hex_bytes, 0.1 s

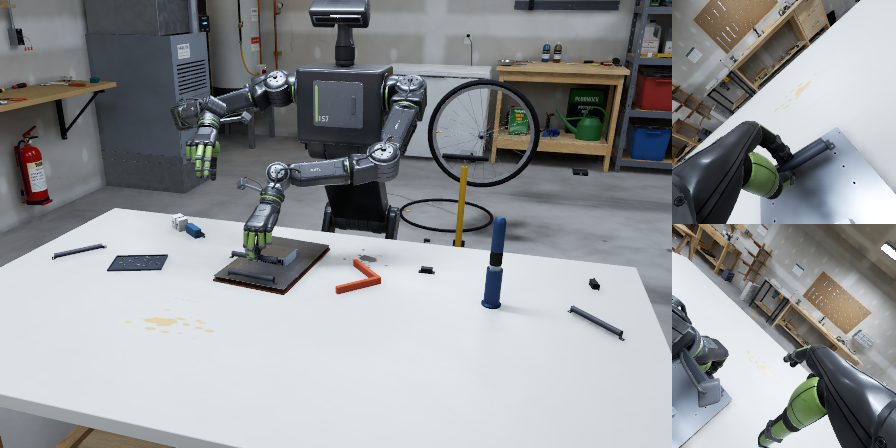R -342 452 1531, -1 94 -34, -3 -34 -94, 96, tips 15 -12 123, 23 106 124, 6 106 125, -10 40 66, -21 39 60. L -213 643 1434, -4 99 -12, 33 13 94, 9, tips 15 -33 124, 23 -57 126, 7 -58 125, -10 -43 56, -22 -42 51. Base. Camera 1476, 0 36 93, 100 0 0

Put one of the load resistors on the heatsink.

8008008008008008000008008008008008008008008008008008008008008008007F98118247F18047FFFFF800800800800800800800800800800800800800800800800800800
